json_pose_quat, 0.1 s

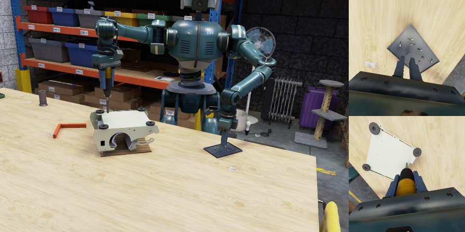R 563 -383 284, 0 0 -100, 85 -52 0, 35. L 547 114 50, -1 0 -100, -92 40 1, 14. Base. Camera 1680 -133 579, -94 2 -35, 0 100 6
{"right": {"position": [0.563, -0.383, 0.284], "rotation": [0.001, -0.872, -0.490, 0.001], "gripper": 0.035}, "left": {"position": [0.547, 0.114, 0.050], "rotation": [0.003, 0.547, -0.837, -0.002], "gripper": 0.014}, "base": [0.000, 0.000, 0.000]}

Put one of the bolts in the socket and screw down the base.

{"right": {"position": [0.563, -0.382, 0.285], "gripper": 0.000}, "left": {"position": [0.552, 0.115, 0.043], "rotation": [0.003, 0.418, -0.909, -0.002], "gripper": 0.009}}
